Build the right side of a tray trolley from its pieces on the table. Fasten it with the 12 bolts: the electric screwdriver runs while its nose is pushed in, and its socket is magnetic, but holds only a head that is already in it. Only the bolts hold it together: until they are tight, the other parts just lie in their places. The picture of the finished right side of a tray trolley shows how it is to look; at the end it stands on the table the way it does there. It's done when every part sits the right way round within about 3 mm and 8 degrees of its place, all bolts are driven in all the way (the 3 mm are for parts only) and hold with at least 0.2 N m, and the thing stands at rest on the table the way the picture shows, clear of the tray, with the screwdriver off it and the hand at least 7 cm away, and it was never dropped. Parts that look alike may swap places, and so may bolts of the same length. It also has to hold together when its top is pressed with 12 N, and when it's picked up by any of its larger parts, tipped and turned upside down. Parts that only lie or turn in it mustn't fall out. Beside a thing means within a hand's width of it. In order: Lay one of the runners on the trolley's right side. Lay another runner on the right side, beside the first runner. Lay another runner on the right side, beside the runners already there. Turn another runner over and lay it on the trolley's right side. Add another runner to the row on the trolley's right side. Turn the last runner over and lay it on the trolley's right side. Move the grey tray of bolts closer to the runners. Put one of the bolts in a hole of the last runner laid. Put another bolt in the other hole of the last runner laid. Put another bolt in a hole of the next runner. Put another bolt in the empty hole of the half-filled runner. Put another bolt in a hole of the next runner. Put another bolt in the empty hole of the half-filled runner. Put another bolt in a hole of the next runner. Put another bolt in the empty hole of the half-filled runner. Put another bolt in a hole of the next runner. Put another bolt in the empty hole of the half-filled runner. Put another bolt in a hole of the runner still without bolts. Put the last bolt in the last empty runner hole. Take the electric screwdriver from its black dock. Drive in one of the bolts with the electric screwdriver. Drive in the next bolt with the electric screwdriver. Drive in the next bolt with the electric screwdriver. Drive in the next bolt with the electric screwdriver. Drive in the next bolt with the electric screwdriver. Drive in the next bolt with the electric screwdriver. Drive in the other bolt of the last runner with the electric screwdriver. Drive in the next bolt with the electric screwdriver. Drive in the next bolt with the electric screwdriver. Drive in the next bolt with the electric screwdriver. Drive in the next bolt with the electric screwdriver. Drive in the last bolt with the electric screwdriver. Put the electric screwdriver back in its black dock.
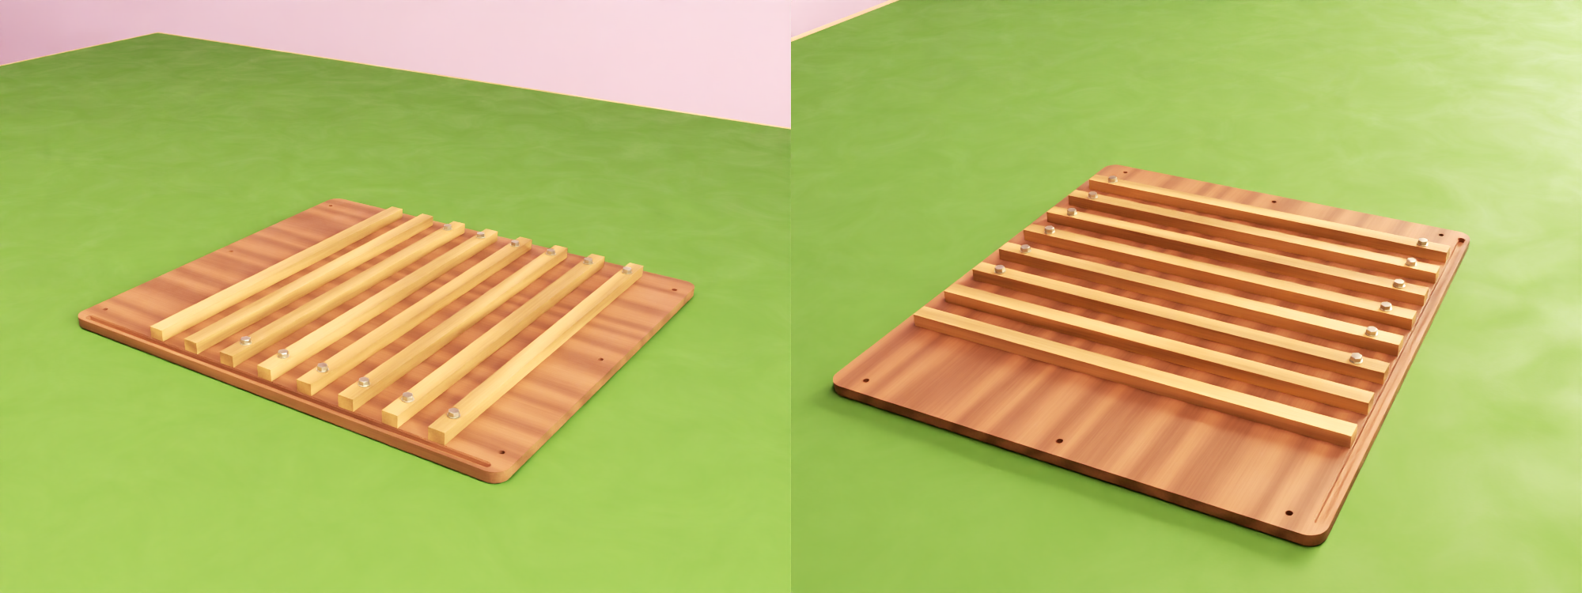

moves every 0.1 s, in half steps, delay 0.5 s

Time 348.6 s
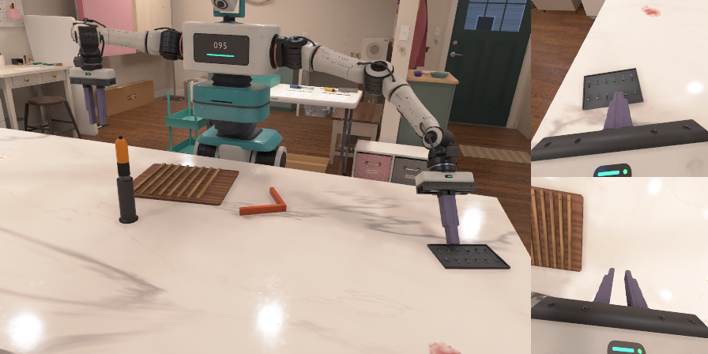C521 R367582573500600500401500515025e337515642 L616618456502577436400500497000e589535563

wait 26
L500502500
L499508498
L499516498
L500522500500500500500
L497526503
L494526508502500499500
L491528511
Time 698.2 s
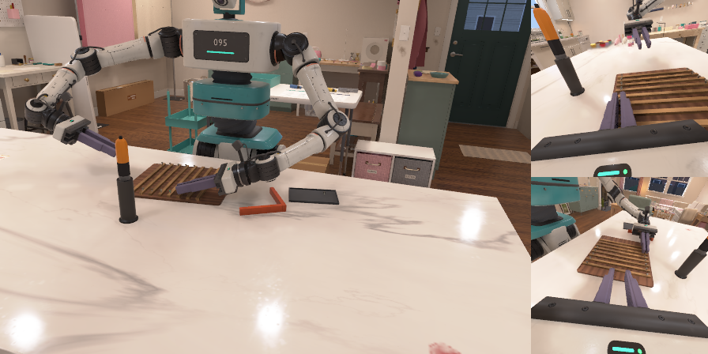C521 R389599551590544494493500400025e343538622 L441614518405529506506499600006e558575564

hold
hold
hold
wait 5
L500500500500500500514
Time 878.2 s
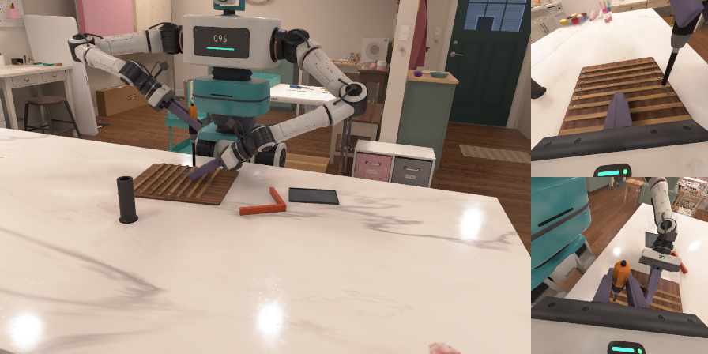C521 R450582574579562502502500400027e341527621 L445615546416553513516500599000e569551554

hold
hold
R500508500
hold
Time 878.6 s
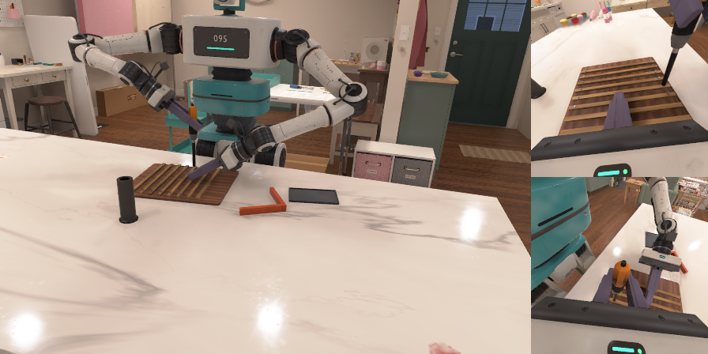C521 R450582574579562502502500400027e341527621 L445615546416553513516500599000e569551554

hold
R500508500
hold
hold
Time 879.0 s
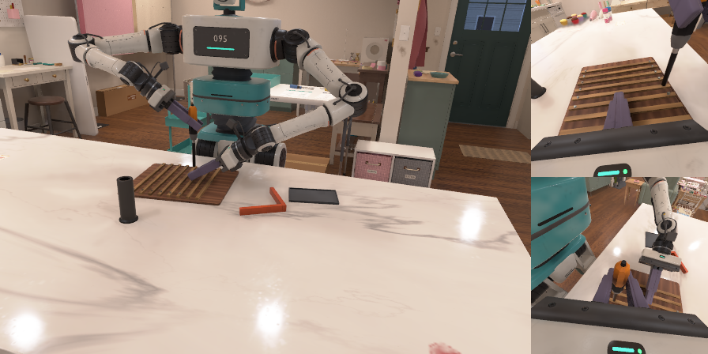C521 R450582574579562502502500400027e341527621 L445615546416553513516500599000e569551554

R500508500
hold
hold
R501508502
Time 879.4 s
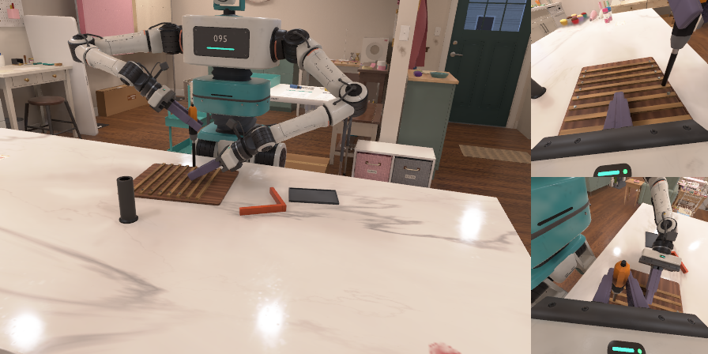C521 R450583574579562502502500400027e341527621 L445615546416553513516500599000e569551554

hold
R500508500
hold
hold
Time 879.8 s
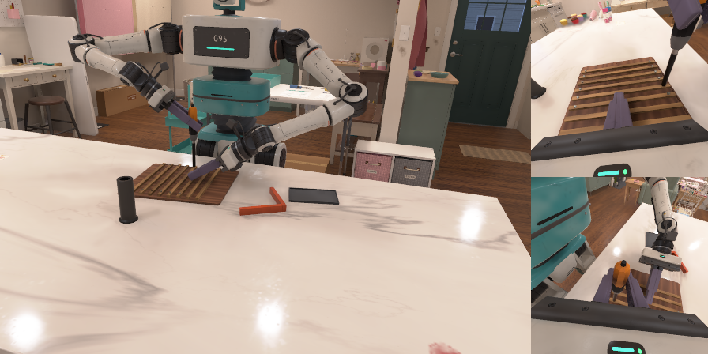C521 R450583574579562502502500400027e341527621 L445615546416553513516500599000e569551554

R498508501
hold
hold
R500508500
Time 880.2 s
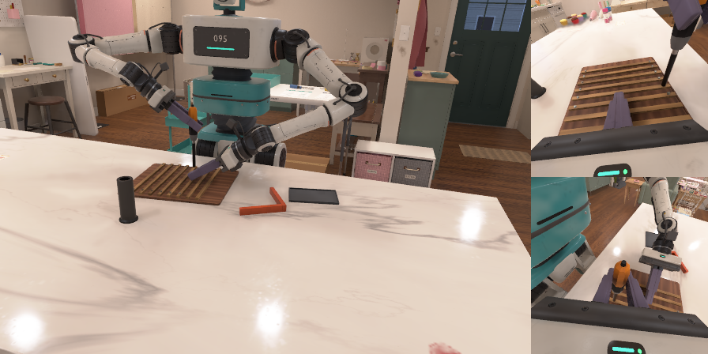C521 R450583574579562502502500400027e342528621 L445615546416553513516500599000e569551554

hold
hold
R500508500
hold
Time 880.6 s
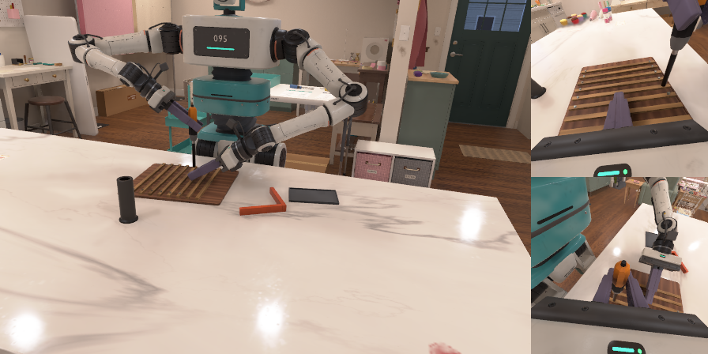C521 R450583574579561502502500400027e341528622 L445615546416553513516500599000e569551554

R500508500
hold
hold
hold
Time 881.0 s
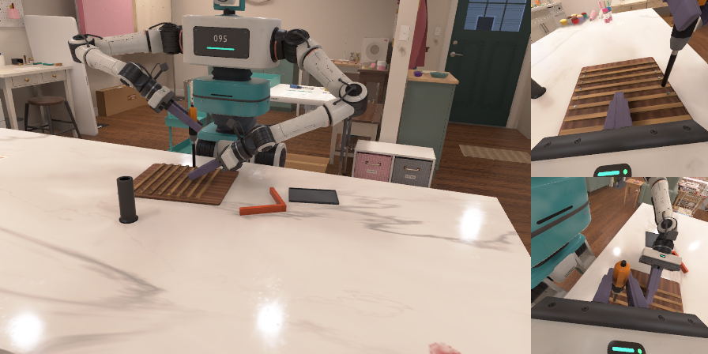C521 R450583574579561502502500400027e341528621 L445615546416553513516500599000e569551554

hold
hold
hold
hold
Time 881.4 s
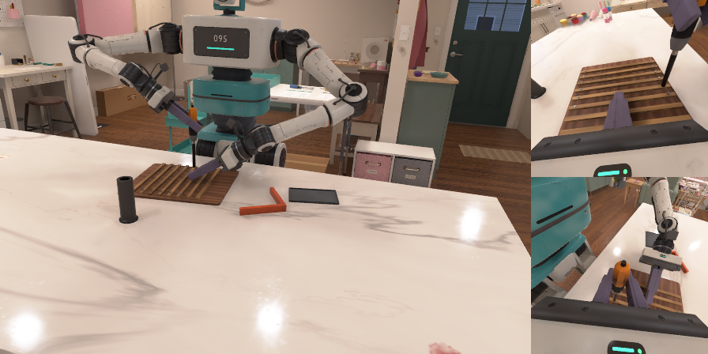C521 R450583574579562502502500400027e342528621 L445615546416553513516500599000e569551554

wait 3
R500502500
R500494500
R500488500
R502484499e499486498
R514478498
R526486496
R532496494
R529500493
R517502495
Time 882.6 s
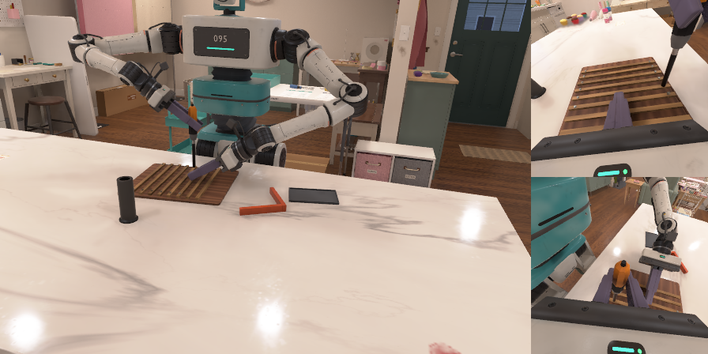C521 R450582574579562502502500400027e341527622 L445615546416553513516500599000e569551554

R506500498
hold
hold
R500500500
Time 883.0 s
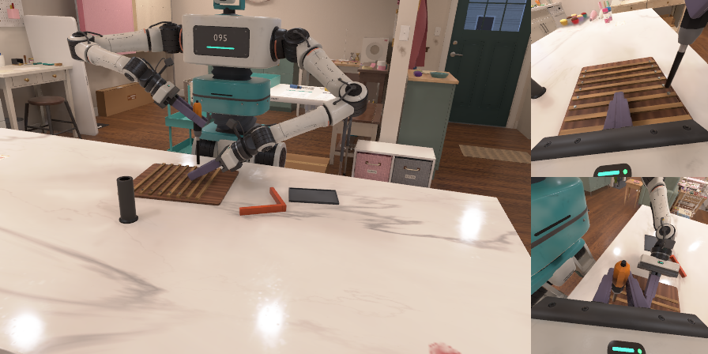C521 R456579573579562502502500400027e344526615 L445615545416553513516500599000e569551554

hold
hold
hold
hold
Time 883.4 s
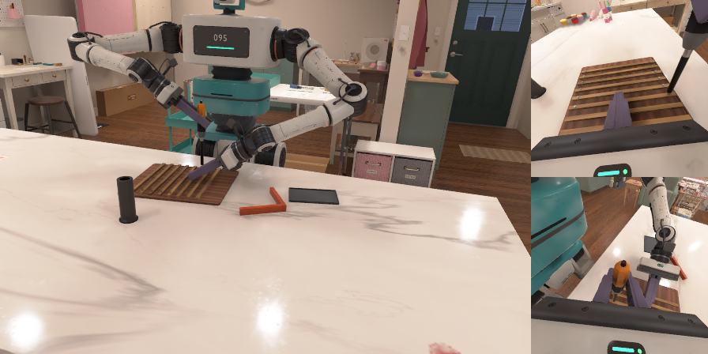C521 R457580573579562502502500400027e344526615 L445615545416553513516500599000e569551554

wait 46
R500500500
R498504501
R498506501
R500504500
R500504500
hold
R500504500
R499504498
R500508500
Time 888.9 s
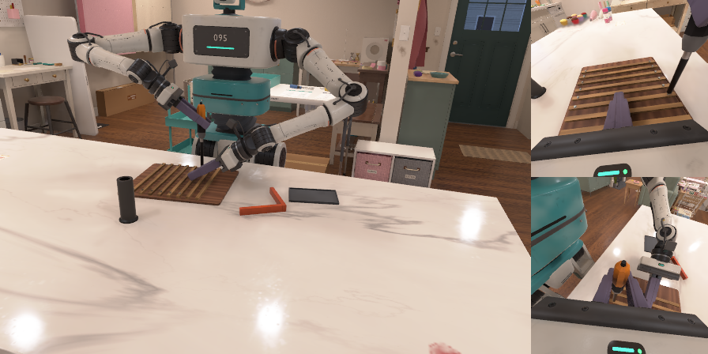C521 R457581573579562502502500400027e344526615 L445615545416553513516500599000e569551554

R500510500
R500510500
R500512500
hold
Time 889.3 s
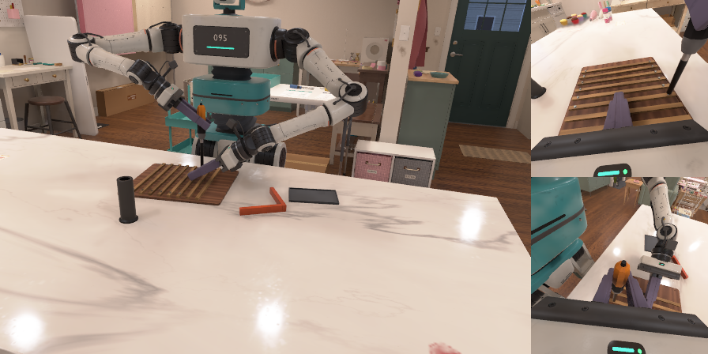C521 R457581573579562502502500400027e344526615 L445615546416553513516500599000e569551554

hold
hold
hold
hold
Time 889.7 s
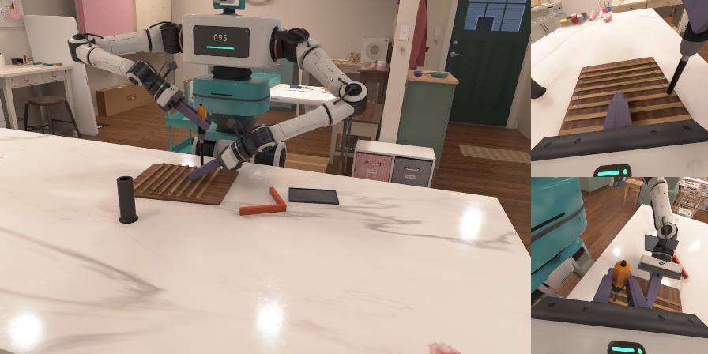C521 R457582573579562502502500400027e344527615 L445615546416553513516500599000e569551554

hold
hold
R500508500
hold
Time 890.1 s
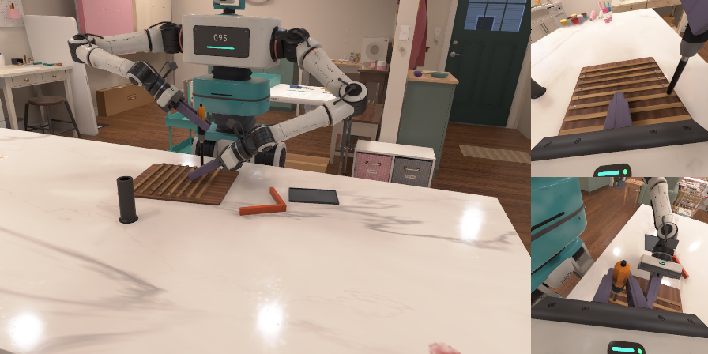C521 R457582573579562502502500400027e344527615 L445615546416553513516500599000e569551554

hold
R500508500
hold
R500510500
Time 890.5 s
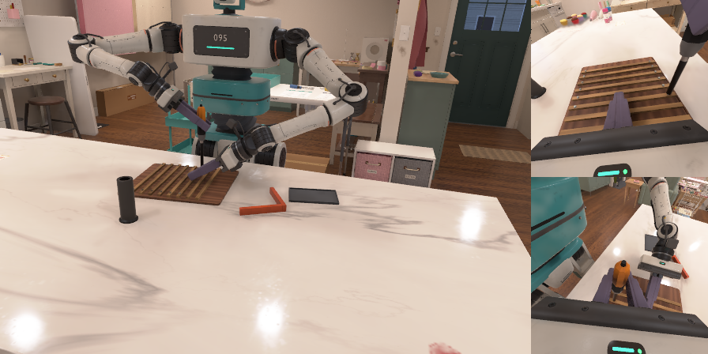C521 R457582573579562502502500400027e344527615 L445615546416553513516500599000e569551554

hold
hold
hold
hold
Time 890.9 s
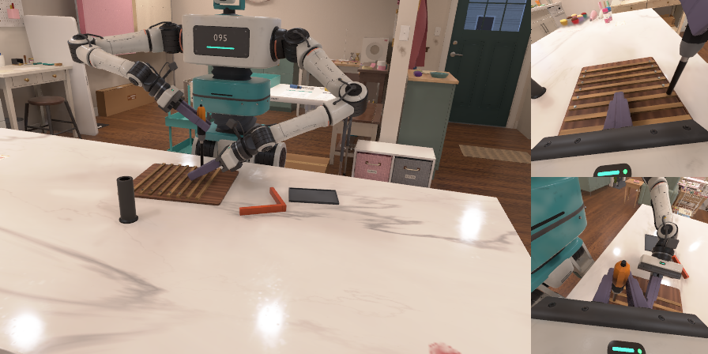C521 R457582573579562502502500400027e344527615 L445615546416553513516500599000e569551554

hold
hold
hold
R500508500
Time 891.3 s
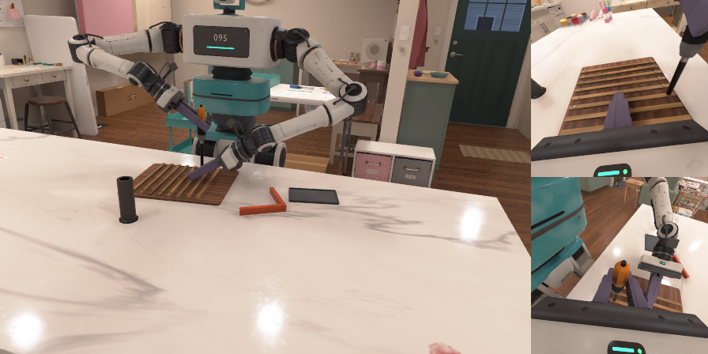C521 R457583573579562502502500400027e344527615 L445615546416553513516500599000e569551554

hold
hold
R500510500
hold
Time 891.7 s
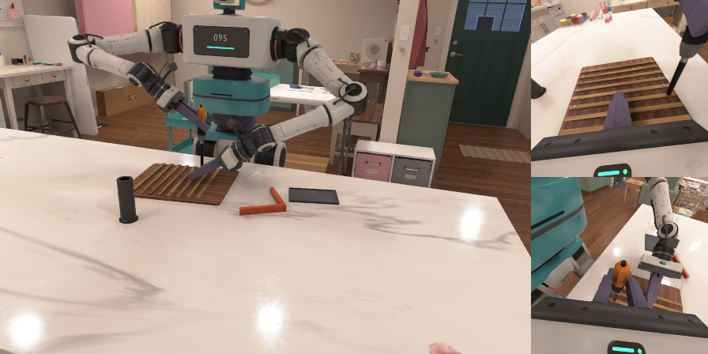C521 R457583573579562502502500400027e344527615 L445615546416553513516500599000e569551554

hold
hold
hold
hold
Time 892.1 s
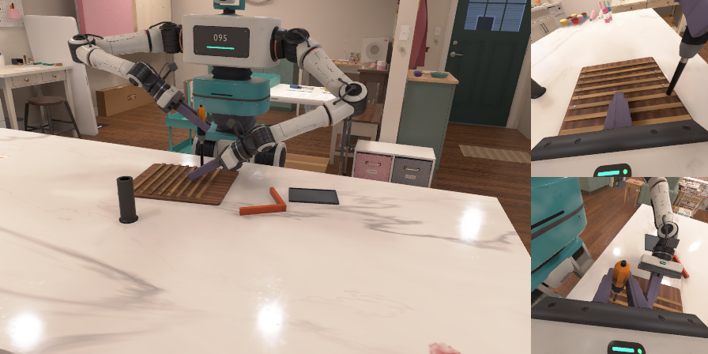C521 R457583573579562502502500400027e344527615 L445615546416553513516500599000e569551554

hold
hold
hold
R500508500
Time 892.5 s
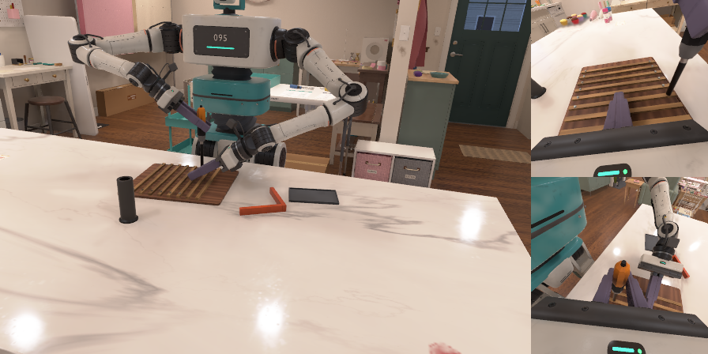C521 R457583573579562502502500400027e344527615 L445615546416553513516500599000e569551554

hold
hold
R500508500
hold
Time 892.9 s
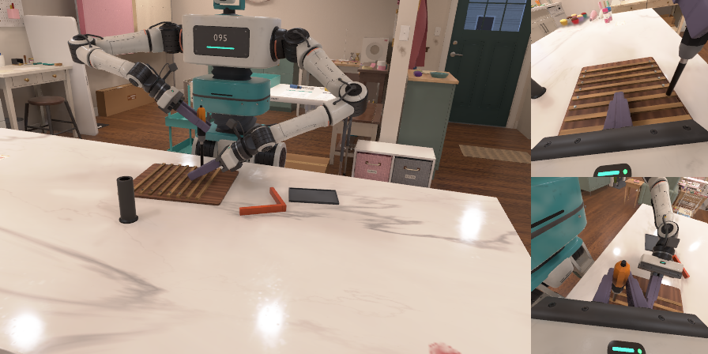C521 R457583573579562502502500400027e344527615 L445615546416553513516500599000e569551554

hold
hold
hold
hold
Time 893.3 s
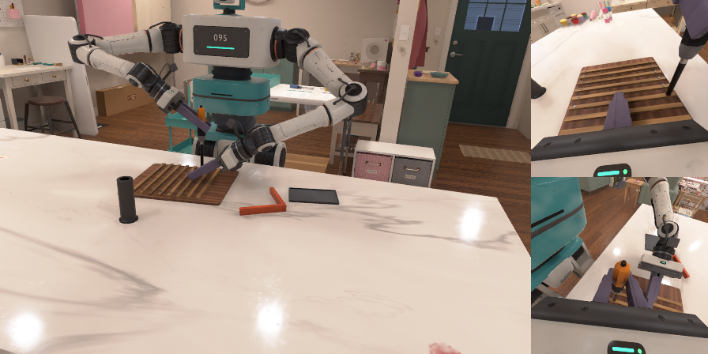C521 R457583573579562502502500400027e344528615 L445615546416553513516500599000e569551554

hold
hold
hold
R500498500
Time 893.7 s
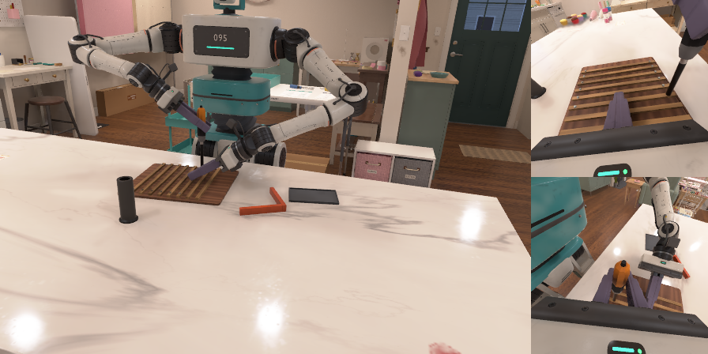C521 R457583573579562502502500400027e344528615 L445615546416553513516500599000e569551554

R500484500
R500474500
R502464499
R499462498
R499456496e497474499
R495448485500502500500
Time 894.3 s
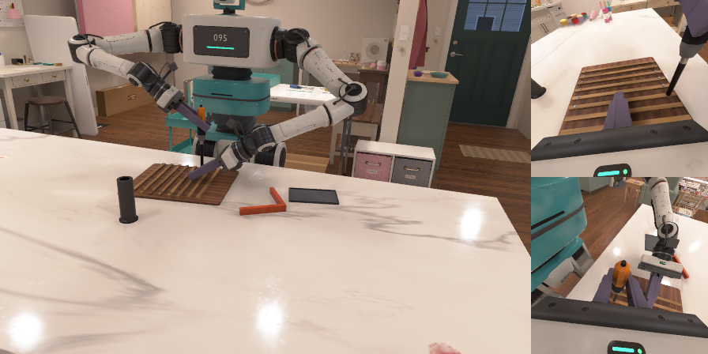C521 R457582573579562502502500400027e344527615 L445615546416553513516500599000e569551554

R490444470500506500500
R479450446500512500500
R471460421499518498500
R464468407499520498500 L502488499
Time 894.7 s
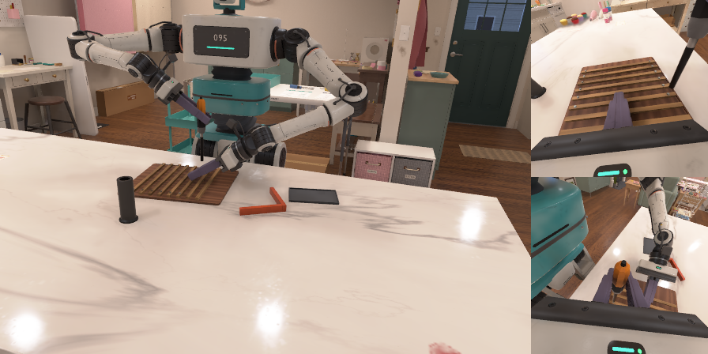C521 R457574573579562502502500400027e344523615 L445615545416553513516500599000e569551554

R462472399500520500500 L504462499499500498524
R462474401500520500500e510484480 L519442494498500492500
R461478403498522501500 L545438490499500484500
R461480405498522501500 L569448480496500474500
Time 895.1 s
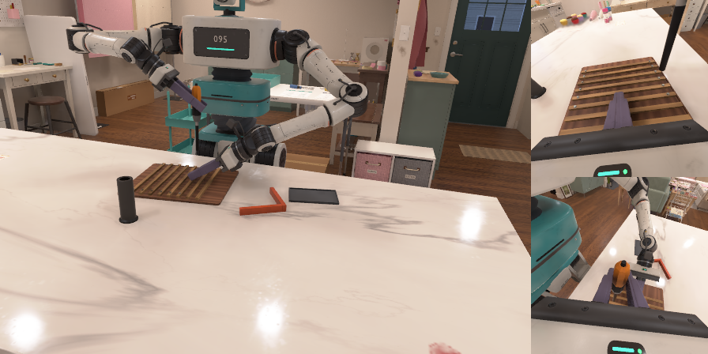C521 R454564564578562497496500400027e344519615 L445615546416553513516500599000e569551554

R464478407500522500500 L584468475496500468500
R463472405498522501500 L592476473495500466500
R463474403498522501500 L596478473495502464500
R460476401500522500500e523484467 L596476473494502462500
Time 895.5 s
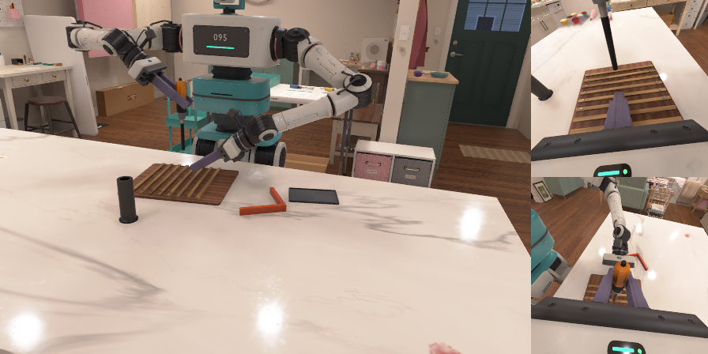C521 R445557540577561483479500402027e346516610 L450604544420558512515500599019e573540552

R459474404500522500500 L598474473495500464500e524468515
R460476406498522501500e530484468 L601474474495500464500
R459478404498524501500 L601474474496500461500e517482514
R458482400498524501500e538488461 L598470471496502461500
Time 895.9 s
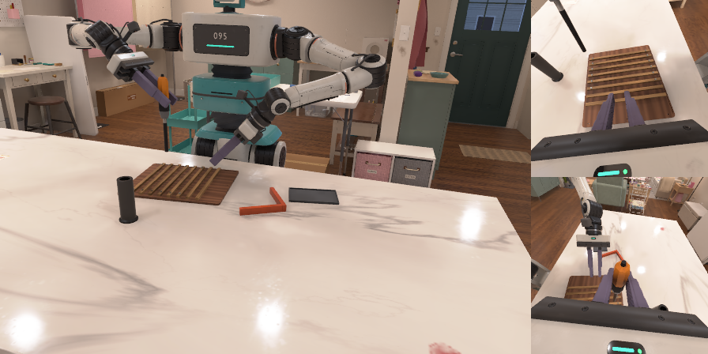C521 R437553521574562473465500406027e349515605 L468599539434575510515500599024e580530554

R461506403498522501500 L597472469495502464500e506472505
R469544422498518501500 L600476472497500463500
R480568450498512501500 L600470472497500463500
R490594480 L587470476495502466500
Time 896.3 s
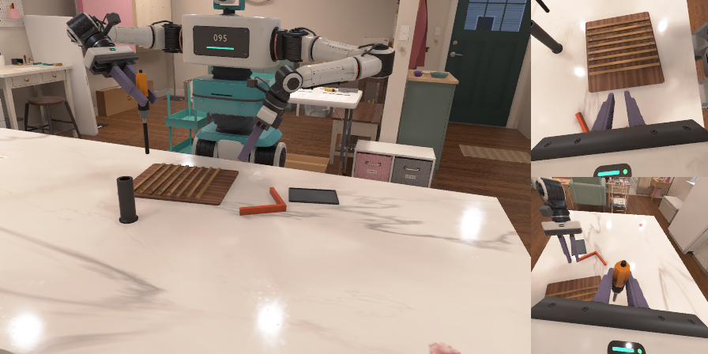C521 R429548500569561461451501413027e355512597 L489594533457590506515501599024e586523559

R497602497 L569474480495502472500
R500594500 L544484488498500482500
R502578499 L519494494
R502558499
